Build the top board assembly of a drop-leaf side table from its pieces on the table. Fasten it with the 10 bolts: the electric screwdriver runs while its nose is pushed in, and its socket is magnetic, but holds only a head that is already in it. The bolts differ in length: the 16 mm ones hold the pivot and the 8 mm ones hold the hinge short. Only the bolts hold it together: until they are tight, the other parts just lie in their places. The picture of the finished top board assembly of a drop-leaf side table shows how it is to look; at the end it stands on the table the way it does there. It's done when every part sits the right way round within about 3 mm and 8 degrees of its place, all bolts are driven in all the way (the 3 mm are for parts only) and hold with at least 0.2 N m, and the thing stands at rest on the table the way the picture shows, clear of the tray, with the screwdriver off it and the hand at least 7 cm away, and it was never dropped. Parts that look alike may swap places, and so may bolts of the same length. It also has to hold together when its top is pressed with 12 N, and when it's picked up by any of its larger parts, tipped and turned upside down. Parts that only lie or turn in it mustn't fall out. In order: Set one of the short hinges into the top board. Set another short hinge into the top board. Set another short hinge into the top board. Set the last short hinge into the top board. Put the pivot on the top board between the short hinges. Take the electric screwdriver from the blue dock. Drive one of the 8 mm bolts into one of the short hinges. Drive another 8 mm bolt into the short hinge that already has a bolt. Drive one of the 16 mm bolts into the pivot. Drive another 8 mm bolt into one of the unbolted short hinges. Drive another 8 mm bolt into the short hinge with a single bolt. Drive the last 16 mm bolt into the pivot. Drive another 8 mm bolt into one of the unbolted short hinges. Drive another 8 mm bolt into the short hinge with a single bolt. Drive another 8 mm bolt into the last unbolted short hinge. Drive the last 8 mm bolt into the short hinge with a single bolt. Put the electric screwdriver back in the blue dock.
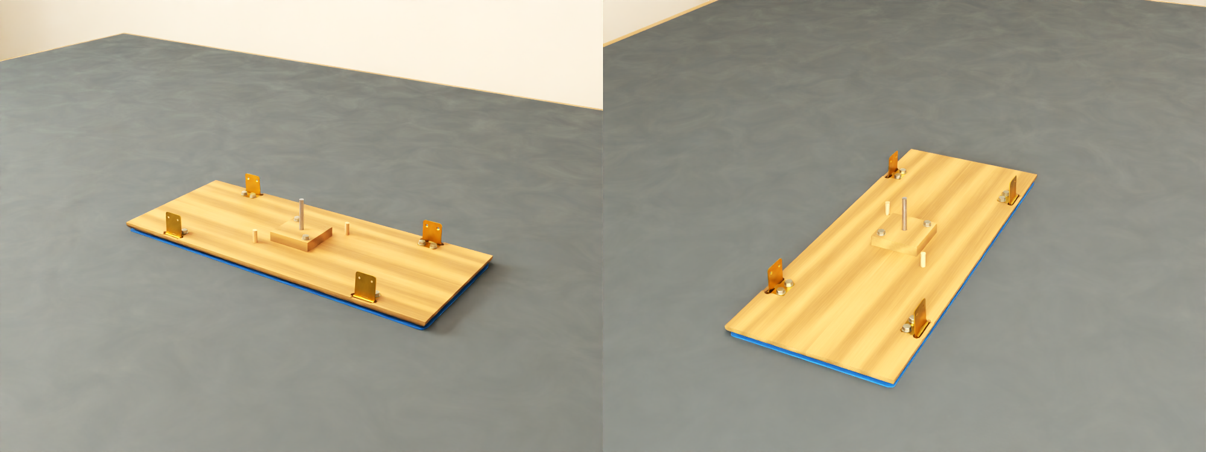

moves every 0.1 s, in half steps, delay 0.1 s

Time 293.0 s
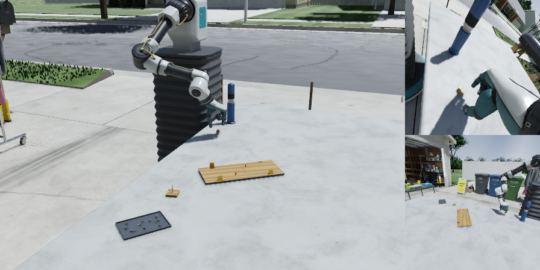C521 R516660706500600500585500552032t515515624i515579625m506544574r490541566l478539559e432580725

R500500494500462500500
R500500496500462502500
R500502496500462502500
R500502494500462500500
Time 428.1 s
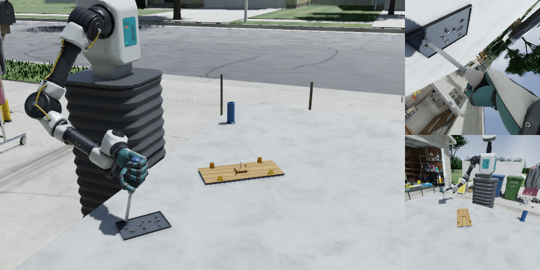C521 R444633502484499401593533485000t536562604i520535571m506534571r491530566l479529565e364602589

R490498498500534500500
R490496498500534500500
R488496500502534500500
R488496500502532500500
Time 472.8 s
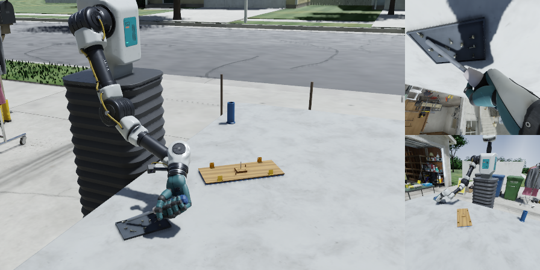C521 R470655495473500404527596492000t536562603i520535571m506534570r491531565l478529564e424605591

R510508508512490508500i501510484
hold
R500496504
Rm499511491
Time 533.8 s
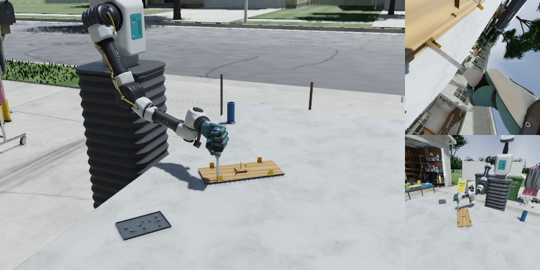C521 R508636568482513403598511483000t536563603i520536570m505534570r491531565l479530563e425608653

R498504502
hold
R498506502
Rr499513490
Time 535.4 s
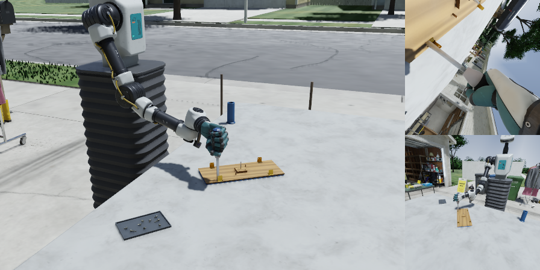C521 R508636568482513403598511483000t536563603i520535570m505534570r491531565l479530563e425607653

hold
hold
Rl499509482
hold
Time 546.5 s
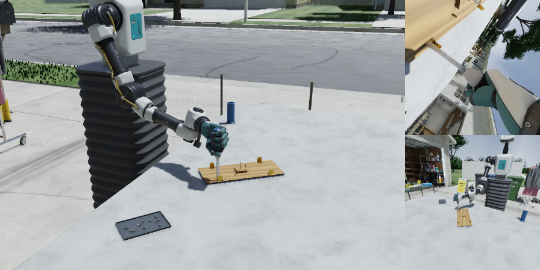C521 R509636568484513402598511485000t536563603i520535570m506534570r491531565l479530563e424608652

R497494528480490497500
R491494542468496495500
R488494552462500493500
R486498554462500493500
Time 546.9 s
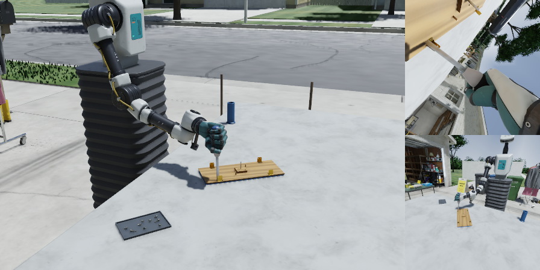C521 R508634573490499401599507489000t536563603i520536570m506534570r491531565l479530563e419610654

R488502554462500493500
R490506546466498493500
R493506536476498495500l499509483
R495504522486498499500
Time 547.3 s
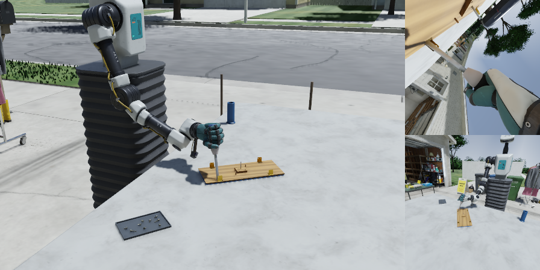C521 R506633582489475404599498489000t536563603i520536571m506534570r491531565l479530563e419610656

R498502514r498513489
R498500508
R498494508
R498486510r499513489
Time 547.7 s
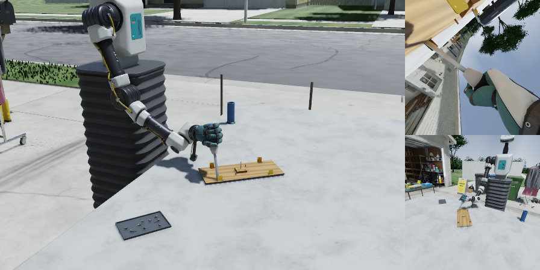C521 R506632585489471405599497489000t536563603i520536571m506534570r491531565l478530563e419611657

R497474516
R496468514
R496478510l500509483
hold
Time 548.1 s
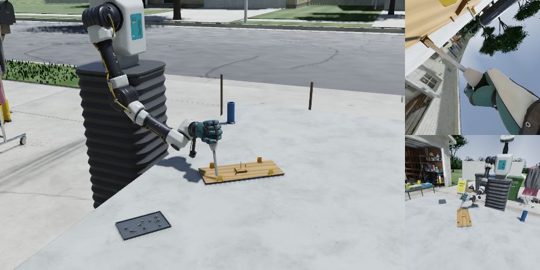C521 R505629587489471405599498489000t536563603i520536570m506534570r491531565l478530563e415612660

hold
hold
hold
Rl500509482
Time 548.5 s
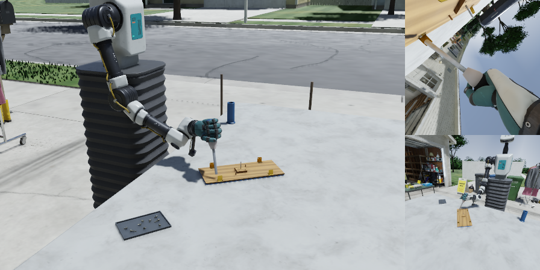C521 R505628587489471405599498489000t536563603i520536570m506534570r491531565l478530563e416612660

hold
R500496502i501510484
hold
Rr498513490
hold
hold
hold
hold
hold
hold
hold
Ri501510485
hold
hold
Rl501509482
hold
hold
hold
hold
hold
Rm499511490l500509483
hold
hold
hold
hold
hold
hold
hold
Rr498513489l499509483
Rm500511491
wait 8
Rl500509482
hold
R500494502
R498482500
R494466498500502498500
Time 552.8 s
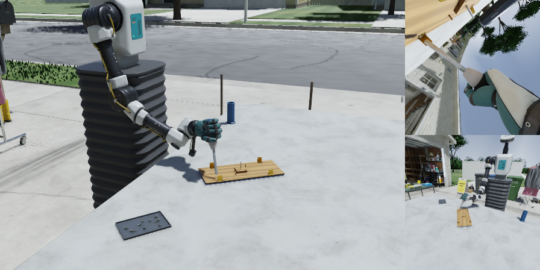C521 R505627587489471405599498489000t536563603i520535570m506534570r491531565l478530563e415612660

R471468485504510500500
R443480468508516504500
R423490457510520506500
R416492453510524504500
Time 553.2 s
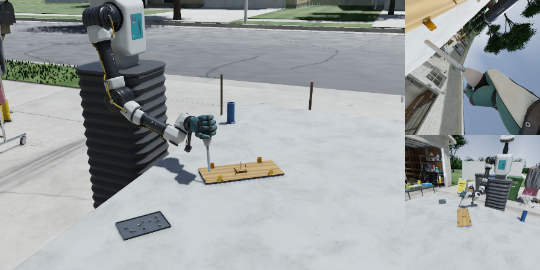C521 R495624580481475405598501480000t536563603i520535570m506534570r491531565l478530563e409614660

R414496455512526504500l501509482
R416498455512526506500
R416496455512526506500m499511491r499513490
R414496453510526506500
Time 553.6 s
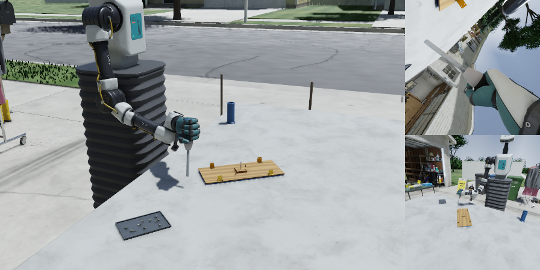C521 R476624570465481408593507463000t536563603i520535570m505534570r491531565l479530563e401614657

R414498453510528504500
R414500453512528504500
R414498451512526506500
R414498451512526506500l500509483
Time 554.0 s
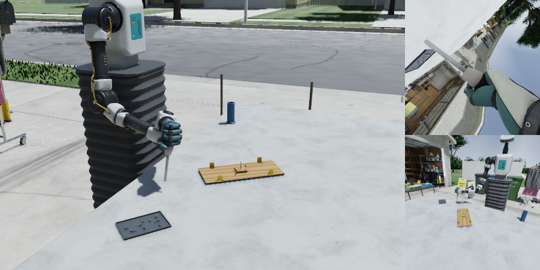C521 R457625560450486415584515448000t536563603i520535570m505534570r491531565l479530563e394613652

R420498453510526504500r498513490
R427498457510524504500
R441496466508518504500m500511491
R459496477506512502500
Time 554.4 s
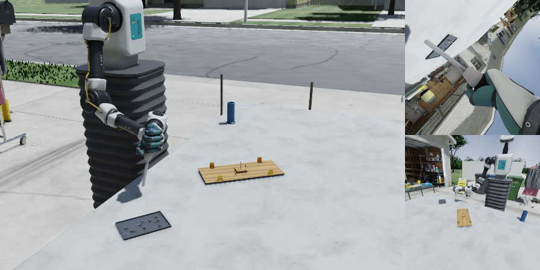C521 R442626551437489423574522436000t536563603i520535570m505534570r491531565l479530563e389611645

R478496489504508500500
hold
R500494502l499509483
hold
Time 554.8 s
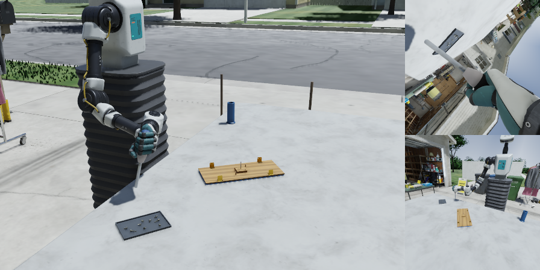C521 R439626550435489425572523434000t536563603i520535570m506534570r491531565l478530563e389611644

hold
hold
R500496502 B502496500
B506487500
B512474500
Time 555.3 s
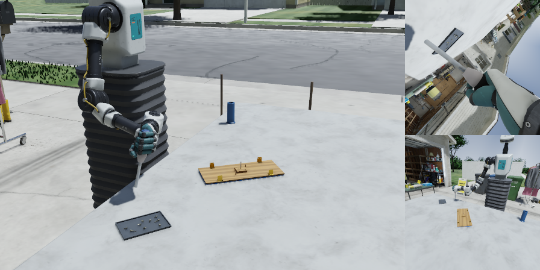C521 R439625548435489425572522434000t536563603i520535570m506534570r491531565l478530563e389611641

B518461500
B523451500
B525446501
Rl500509483 B526444501
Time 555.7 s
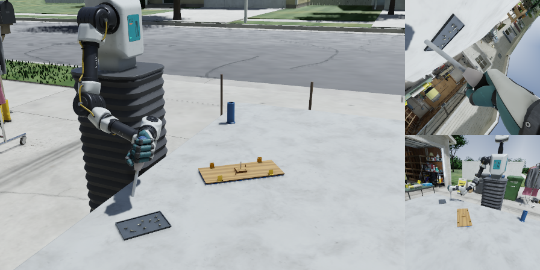C521 R439626526435490425572523434000t536563603i520535570m506534570r491531565l478530563e389610620

B525446500
B523452500
B518461500
B513473500
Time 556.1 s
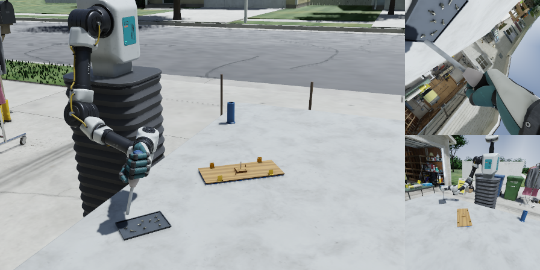C521 R439626503435490425572523434000t536563603i520535570m506534570r491531565l478530563e388611598

B506486500
hold
hold
hold
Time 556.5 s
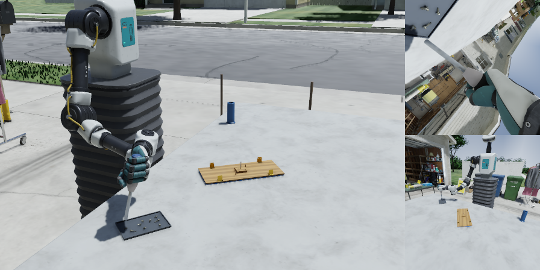C521 R438625501435489425572523434000t536563603i520535570m506534570r491531565l478530563e388611595

hold
Rr498513489
hold
Rl500509482
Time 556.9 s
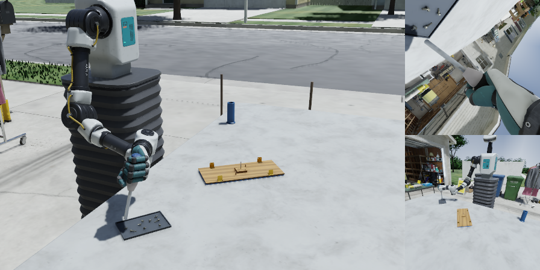C521 R438626499435490425572523434000t536563603i520535570m506534570r491531565l478530563e388611594

hold
hold
hold
hold
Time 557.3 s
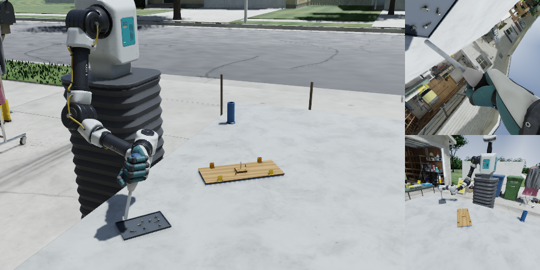C521 R438626500435489425572523434000t536563603i520535570m506534570r491531565l478530563e388611594

hold
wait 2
R504502504r499513490
R508510506
R506518506
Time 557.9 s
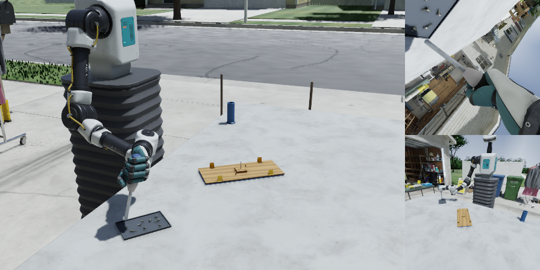C521 R439627500435489425572523434000t536563603i520535570m506534570r491531565l478530563e389611595

R504518504502498498500
R502512502
R500502502
Rr498513490
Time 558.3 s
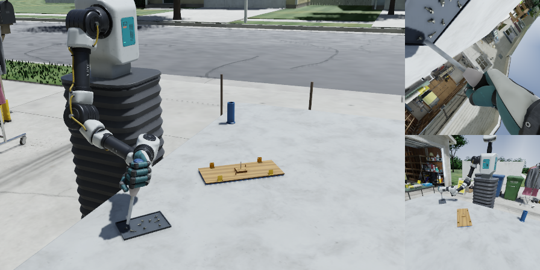C521 R440630500435490424573523435000t536563603i520535570m506534570r491531565l478530563e390611595

R500496502500500500500i501510486
R500496502
Rl501509483
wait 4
Rl500509482
hold
hold
hold
Rm499511491
Ri501510485
hold
Rl499509483
hold
hold
hold
Rm500511491
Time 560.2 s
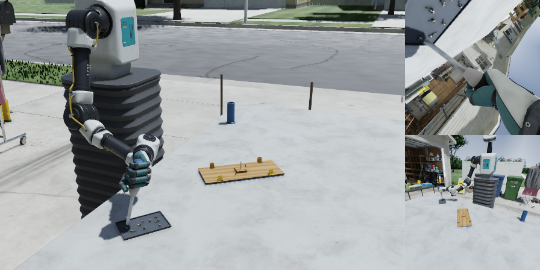C521 R439630500435490424572523435000t536563603i520536570m505534570r491531565l478530563e390611595

hold
hold
hold
hold
hold
hold
Rl500509483
hold
Rr498513489
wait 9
R498498502498500498500
R498502502
R496502502
R498500502500498500500r499513490
hold
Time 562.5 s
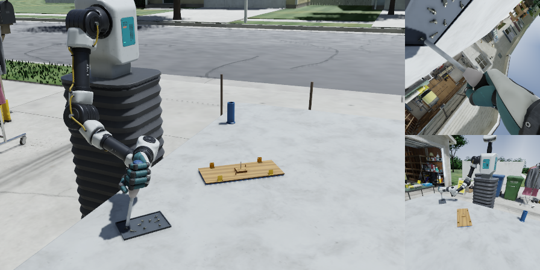C521 R439631500435489424573522435000t536563603i520536570m505534570r491531565l478530563e389611595

R500498502
R500498502
hold
hold
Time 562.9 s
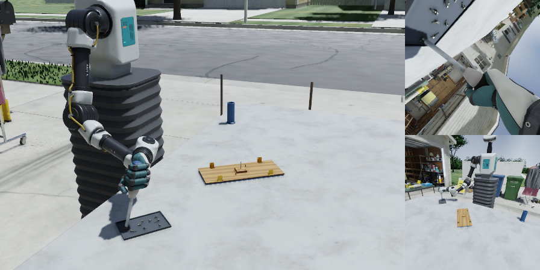C521 R439632500436488424573522435000t536563603i520536570m506534570r491531565l478530563e389611595

R500496502
hold
R500498502
hold
Rl501509482
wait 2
Rr498513490
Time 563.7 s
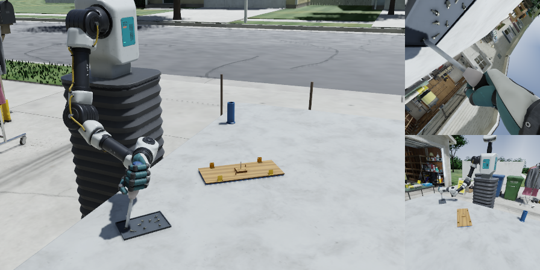C521 R439632500436489424573522435000t536563603i520536570m506534570r491531565l479530563e389611595

Rl500509482
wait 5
R500498502
Rl499509483
hold
hold
Rr498513489
R500498502
hold
hold
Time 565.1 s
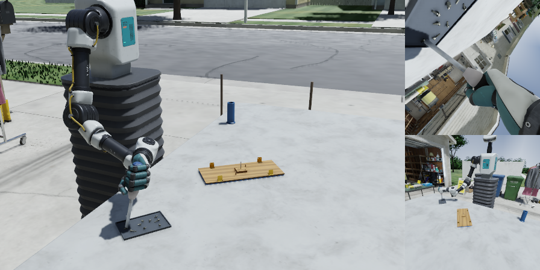C521 R439633500436489424573522435000t536563603i520536570m506534570r491531565l478530563e389611595

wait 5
Rl500509482
hold
hold
R502498502
hold
hold
hold
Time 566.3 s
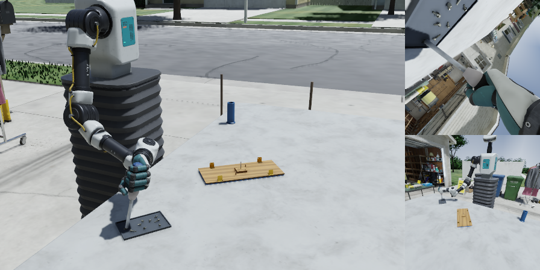C521 R439633500436488424573522435000t536563603i520536570m506534570r491531565l478530563e390611595

hold
hold
R500496502
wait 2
Rr499513490
hold
Rl501509483
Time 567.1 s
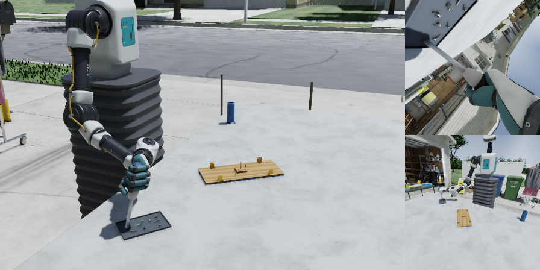C521 R439633500436489424573522435000t536563603i520536570m506534570r491531565l478530563e390611595

Rr498513490
hold
hold
R500496502500504498500
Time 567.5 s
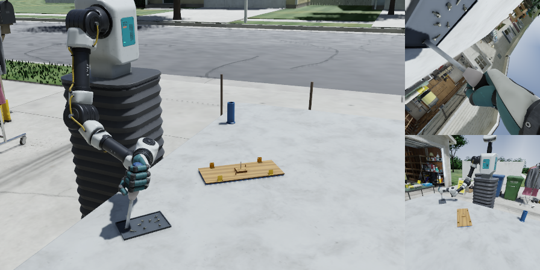C521 R439633500436489424573522435000t536563603i520536570m506534570r491531565l479530563e390611595

R496496506500510498500l500509482
R494496510500516500500
R494496514502522500500
R491498516502528500500
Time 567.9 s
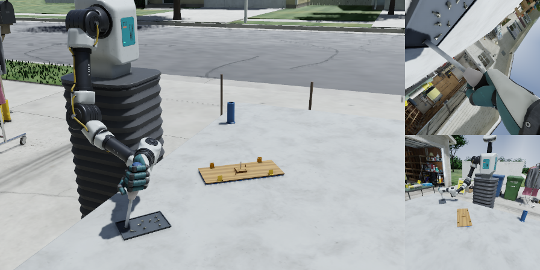C521 R437633502428489431566522428000t536563603i520536570m506534570r491531565l479530563e394611596

R489496518500532498500
R489496518500534498500
R489498518500536500500
R489496518500534500500l499509483
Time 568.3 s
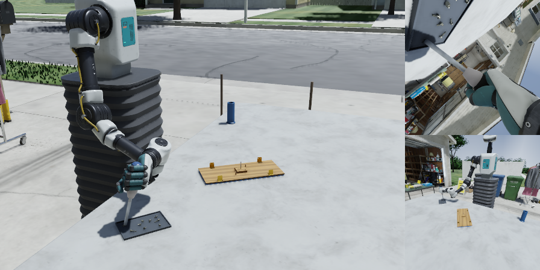C521 R434633506414488450547522414000t536563603i520536570m506534570r491531565l479530563e404611595

R489496518502532500500
R491498516502528498500
R494496512500526498500
R496496510500518500500i501510484
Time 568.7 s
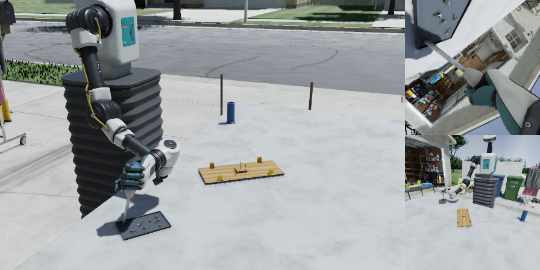C521 R432633510406489469528522406000t536563603i520536570m506534570r491531565l478530563e412608593

hold
hold
R498496502500500498500l500509483
hold
hold
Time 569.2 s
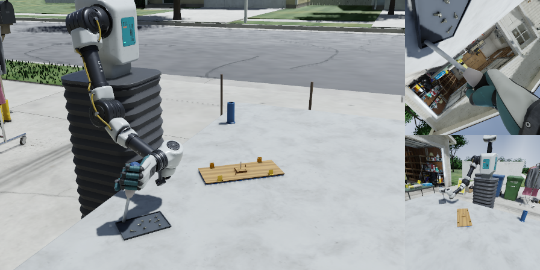C521 R432633510405488473524522406000t536563603i520535570m506534570r491531565l478530563e414608592

hold
hold
hold
Ri501510485
hold
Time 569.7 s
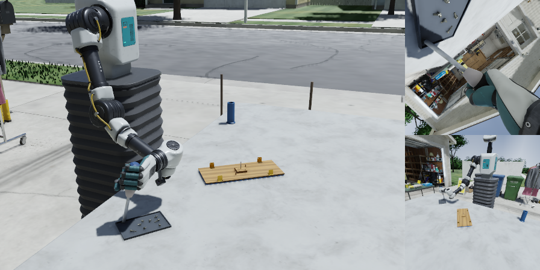C521 R432633510405489472525522406000t536563603i520535570m506534570r491531565l478530563e414608592

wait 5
Rm499511491
hold
Rr499513489
hold
hold
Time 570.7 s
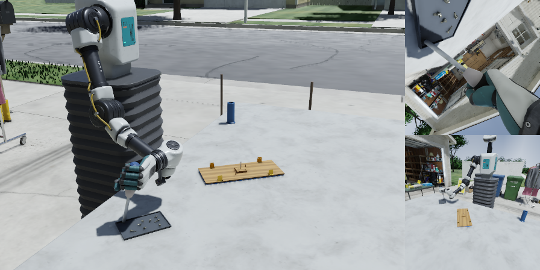C521 R432633510405489472525522406000t536563603i520535570m505534570r491531565l478530563e414608592

hold
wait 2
Rl501509482
Rr498513490
hold
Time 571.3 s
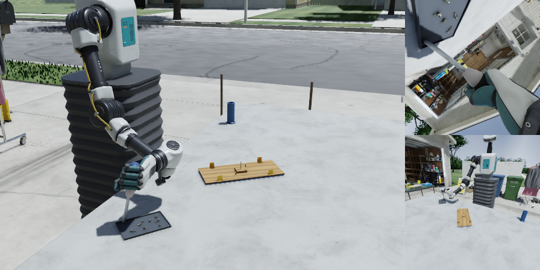C521 R432633510405489472525522406000t536563603i520535570m505534570r491531565l479530563e414608592

hold
hold
Rm500511491
Rl500509483
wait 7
Rl499509483
hold
hold
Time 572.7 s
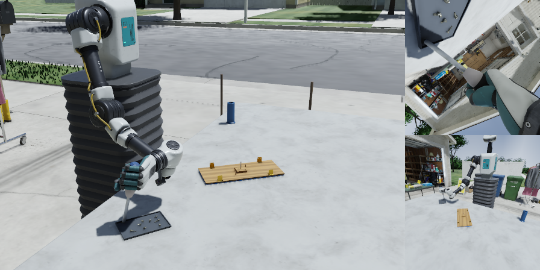C521 R432633510405489472525522406000t536563603i520535570m505534570r491531565l478530563e414608592

hold
hold
hold
R500492502
R502488502l500509483
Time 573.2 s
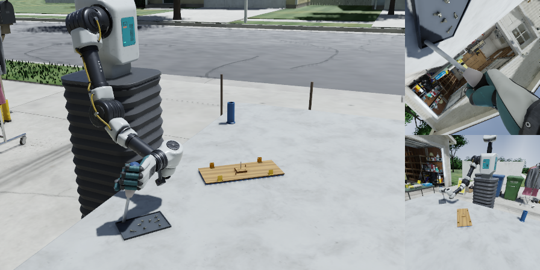C521 R432633510405489472525523406000t536563603i520535570m505534570r491531565l478530563e414608592

R502486502
R502486500500498500500
R506486494504494504500
R514490489510490508500
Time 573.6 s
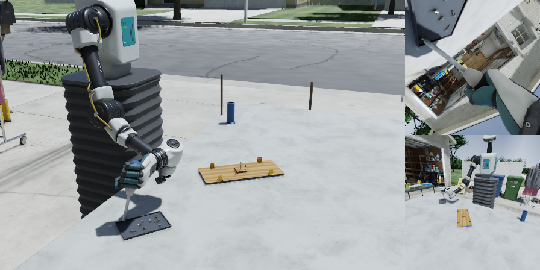C521 R433631509405487470526524406000t536563603i520535570m505534570r491531565l478530563e413608592

R523496481516484513500
R529502477519480515500
R533504479521478517500
R535504481521478517500
